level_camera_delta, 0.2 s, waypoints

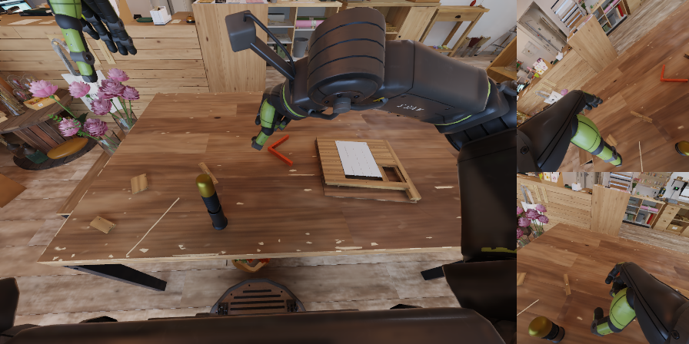R -6 233 300, -43 90 3, 9 1 100, 32, tips 16 14 108, 16 79 109, 6 44 74, -10 40 65, -22 39 59. L -232 96 313, 0 100 0, 3 0 -100, 96, tips 15 12 123, 21 -106 124, 4 -106 125, -13 -107 122, -28 -104 102. Base. Head -2 50. Camera 532, 0 77 64, 100 0 0

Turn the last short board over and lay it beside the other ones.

R502500500500500500501t500500500i500500500m500500500r500500499l500500500 L502499500500500500500 B493541500 E500500
